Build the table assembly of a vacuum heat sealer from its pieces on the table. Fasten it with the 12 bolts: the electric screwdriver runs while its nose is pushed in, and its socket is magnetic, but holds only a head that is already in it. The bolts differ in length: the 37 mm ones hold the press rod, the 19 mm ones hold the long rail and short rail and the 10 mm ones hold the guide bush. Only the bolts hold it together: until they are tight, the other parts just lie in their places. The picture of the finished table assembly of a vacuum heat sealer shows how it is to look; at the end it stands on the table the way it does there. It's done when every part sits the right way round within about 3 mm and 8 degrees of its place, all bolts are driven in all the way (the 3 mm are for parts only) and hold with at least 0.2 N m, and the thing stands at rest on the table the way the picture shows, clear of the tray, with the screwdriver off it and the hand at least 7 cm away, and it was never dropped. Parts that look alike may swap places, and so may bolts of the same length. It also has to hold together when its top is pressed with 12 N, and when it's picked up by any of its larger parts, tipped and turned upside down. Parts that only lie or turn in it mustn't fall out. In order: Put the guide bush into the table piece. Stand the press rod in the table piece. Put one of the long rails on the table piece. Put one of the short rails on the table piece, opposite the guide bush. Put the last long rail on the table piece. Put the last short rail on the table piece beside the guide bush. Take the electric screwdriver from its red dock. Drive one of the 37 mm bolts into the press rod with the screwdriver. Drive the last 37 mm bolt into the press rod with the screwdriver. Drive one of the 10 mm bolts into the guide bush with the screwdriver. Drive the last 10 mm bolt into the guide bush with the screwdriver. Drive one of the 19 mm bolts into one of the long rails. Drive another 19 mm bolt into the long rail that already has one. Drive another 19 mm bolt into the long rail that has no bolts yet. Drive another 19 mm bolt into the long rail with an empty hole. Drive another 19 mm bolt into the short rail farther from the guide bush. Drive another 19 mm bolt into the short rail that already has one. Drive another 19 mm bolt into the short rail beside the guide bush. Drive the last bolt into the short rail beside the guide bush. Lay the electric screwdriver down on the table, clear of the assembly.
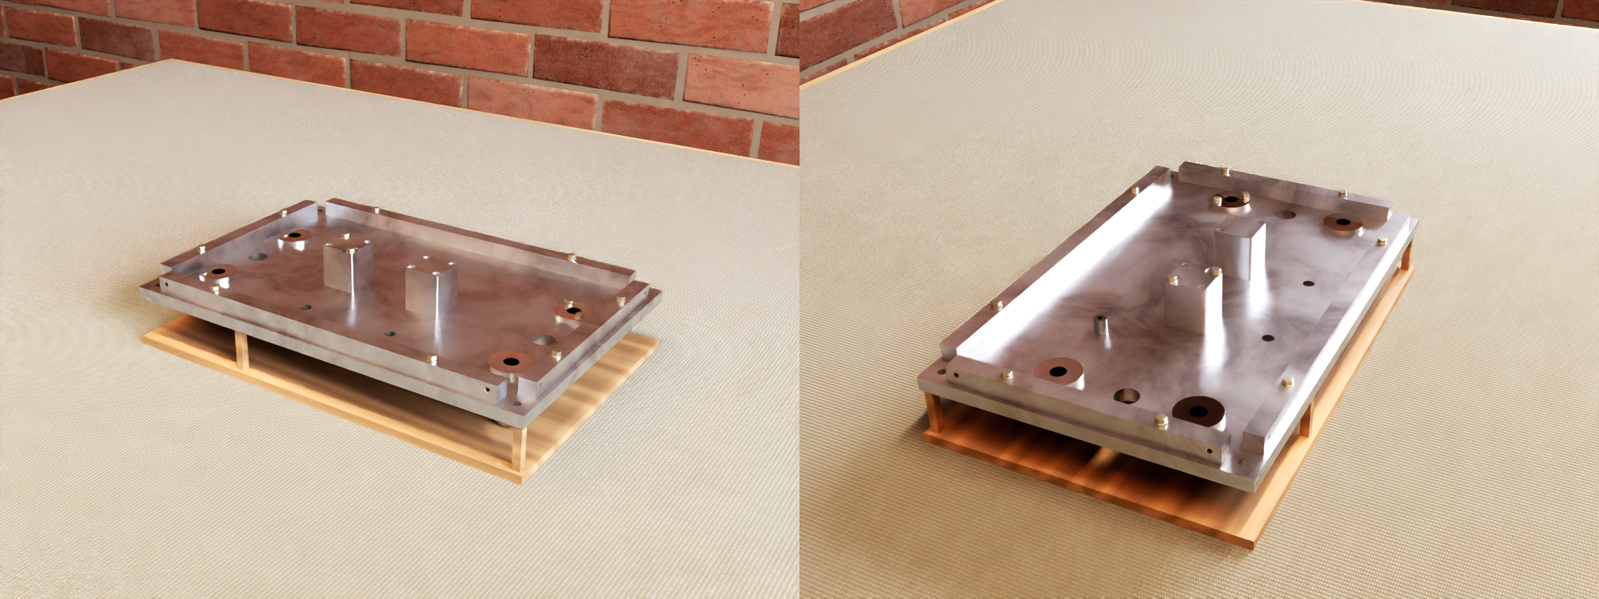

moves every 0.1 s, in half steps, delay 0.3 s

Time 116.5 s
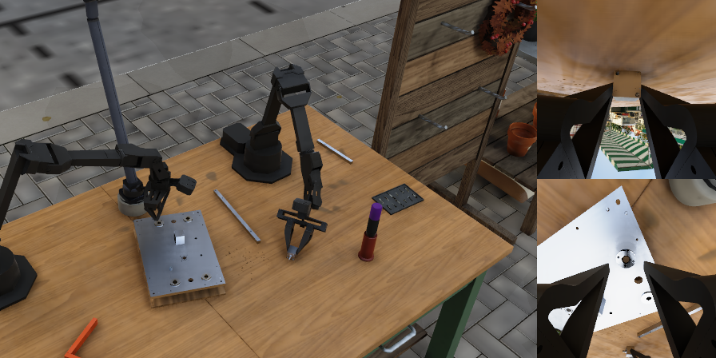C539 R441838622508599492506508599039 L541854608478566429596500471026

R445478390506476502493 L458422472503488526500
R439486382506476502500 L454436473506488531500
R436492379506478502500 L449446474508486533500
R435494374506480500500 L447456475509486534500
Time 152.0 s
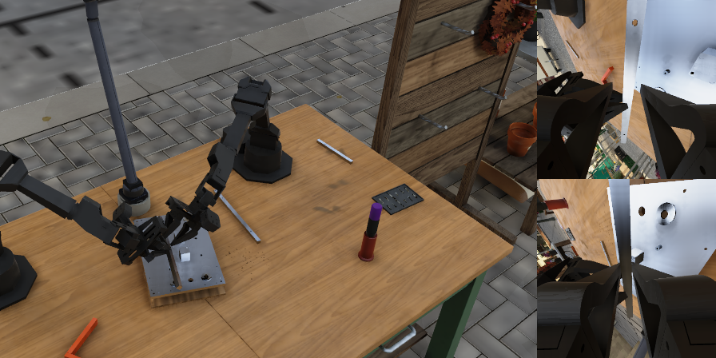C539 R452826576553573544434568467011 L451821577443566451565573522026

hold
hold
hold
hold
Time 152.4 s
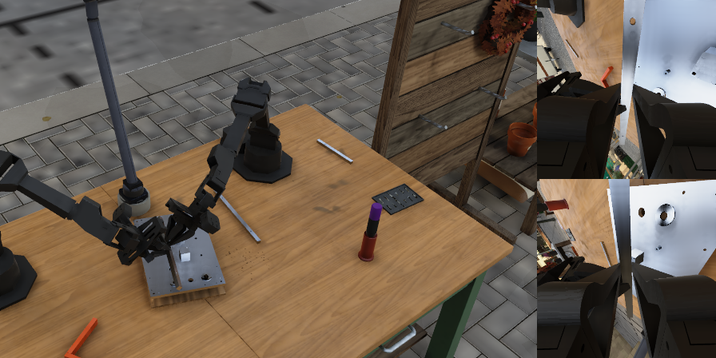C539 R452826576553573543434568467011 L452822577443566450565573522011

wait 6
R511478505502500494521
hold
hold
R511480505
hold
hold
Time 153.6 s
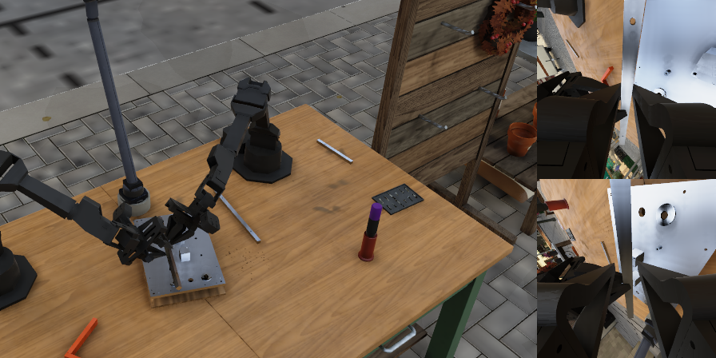C539 R452826576553573544434568467030 L451822577443566450565573522011

R506476500
R493466488499500496500
R478454473499502496500
R469444462499504496500
R467442462499506496500
R472452472
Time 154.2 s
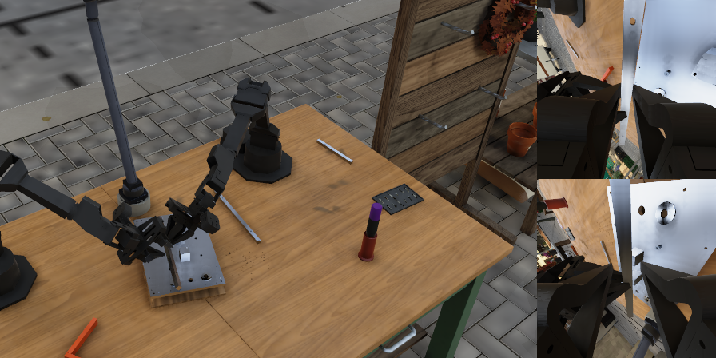C539 R452826576552573544434567467032 L451822577443565450565573522011

R482462483
hold
hold
R499476496
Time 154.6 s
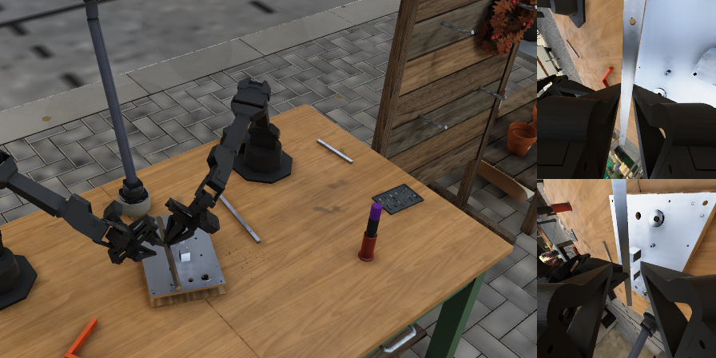C539 R447821571553573543433567468032 L451822577443565450565573522011

hold
hold
hold
R501476496
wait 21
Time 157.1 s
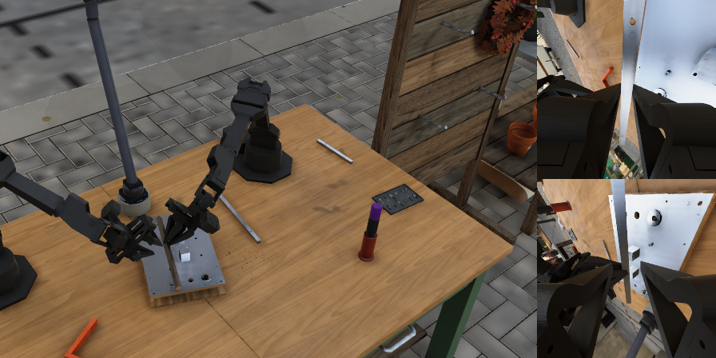C539 R446820570552573543433567468032 L451822577443565450565573522011

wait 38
R494480492499504496500 L496470501494500498500
R477488479498510499500 L506472514496500491500
R456498465496516505500 L517474529498500483500
R435502449495522509500 L527472547499500475500
R421506441494524513500 L534464557498502468500
R408508433492528514500 L539468561500502463500
R399512431491532516500 L543478564503502459500
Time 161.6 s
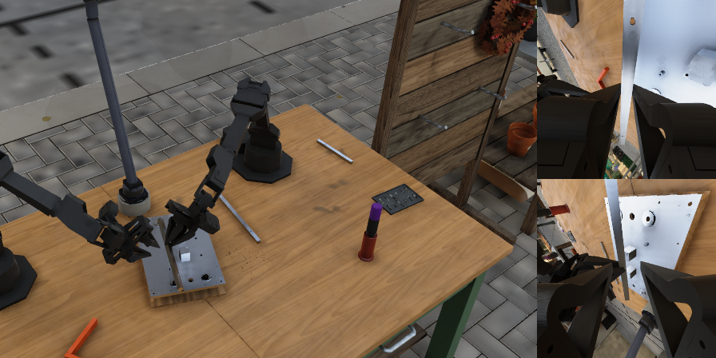C539 R443821568552575541431565470032 L452825578447569452568569524011

R394514434491534516500 L544484566505502458500
R393516436493536519500 L546488568505502458500
R392516433493540519500 L547490569505502458500
R390516431493542519500 L548492567507502458500
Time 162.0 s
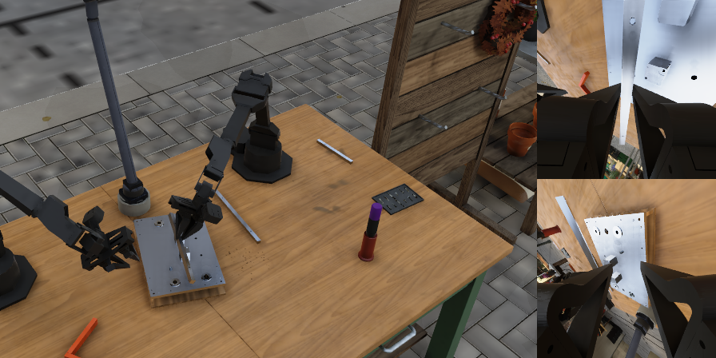C539 R430825559550581531421557478032 L459826587461581456580553527011

R391516429493544517500 L545498564507502460500
R394516432495544517500 L542506557508502463500
R400516435495546517500 L535516547507502469500
R404516441496546515500 L528524535505502474500
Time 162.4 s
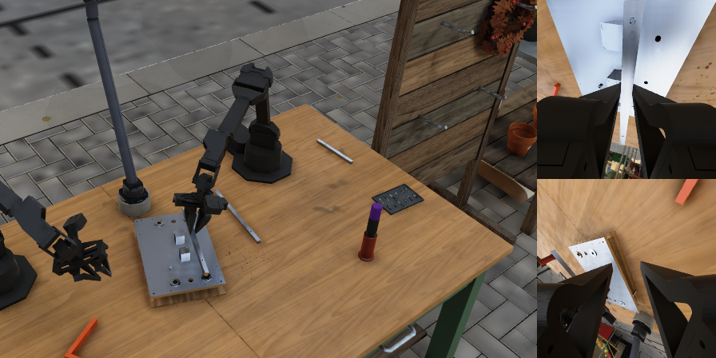C539 R411829547544588517411545497032 L467831599484592464591527530011

R411516445496546515500 L519526522503500482500
R415516448496546514500 L509526511501500490500
R416516450498546514500 L503520503
R418514453498548514500 L498512499
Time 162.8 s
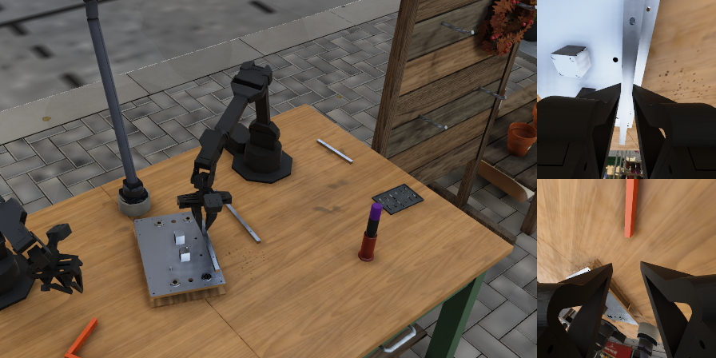C539 R397832539538592507408537516032 L473837607499595470595510531011

R419512455498548514500
R423512456499548512500
R427512457501546513500
R428514460501548513500
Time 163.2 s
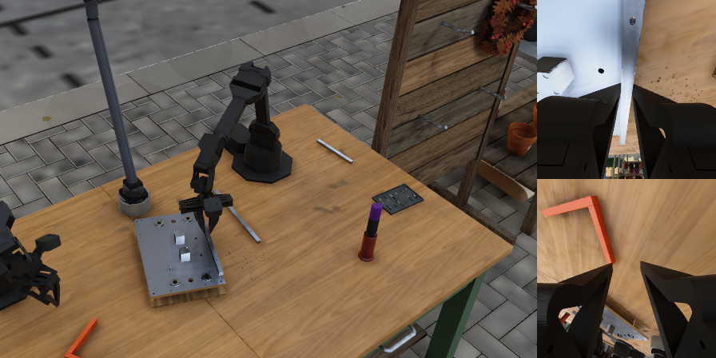C539 R384836531531595498412529538032 L475842608504596472595505531011

R430516460503548511500
R431518458503548511500
R432516452501548511500
R431512448501548511500
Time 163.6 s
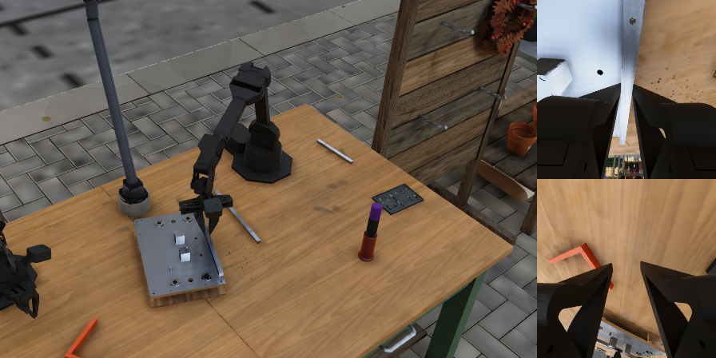C539 R371839524521597491425522562032 L475842608504596472595505531011

R434508445501546511500
R433506440499546510500
R435504441500546508500
R433506442500548508500
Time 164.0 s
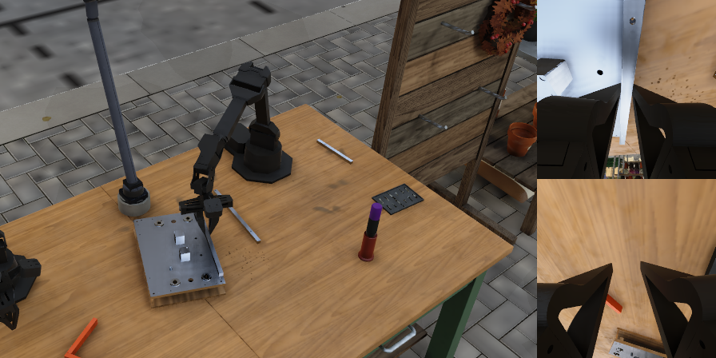C539 R361842518513599489440517578032 L475842608504596472595505531011

R432506444502548509500
R430508444504546509500
R430508446504544509500
R431508448504542509500
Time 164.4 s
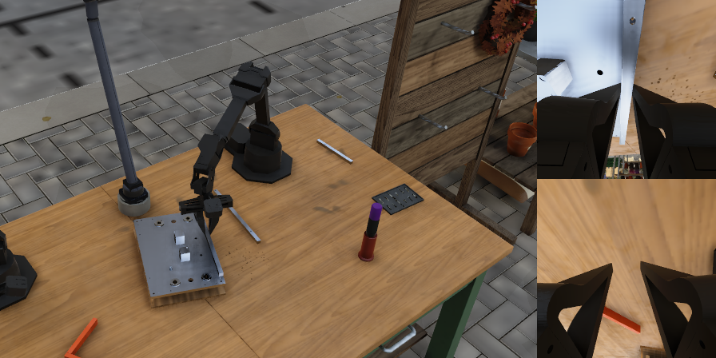C539 R351844511505599490461511591032 L475842608504596472595505531011

R434504453504538509500
R441502459504532507500
R449500465502526507500
R458498470501520504500
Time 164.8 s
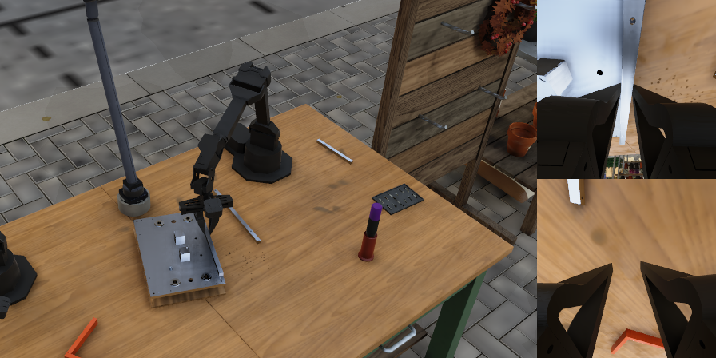C539 R340847505497600493484506598032 L475842608504596472595505531011

R471496476499514504500
R481494480
R490492485498506501500
R494492486
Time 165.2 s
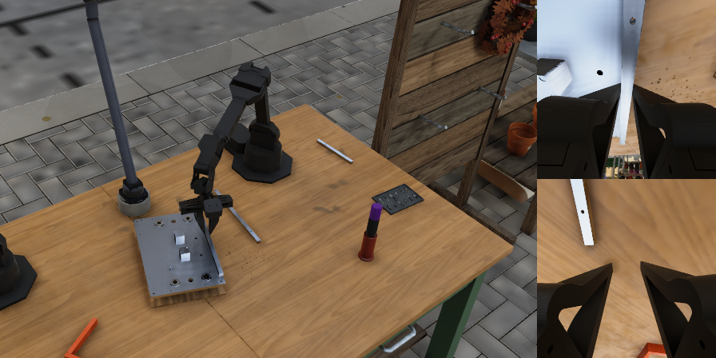C539 R331849500493600498500502600032 L475842608504596472595505531011

hold
hold
hold
hold
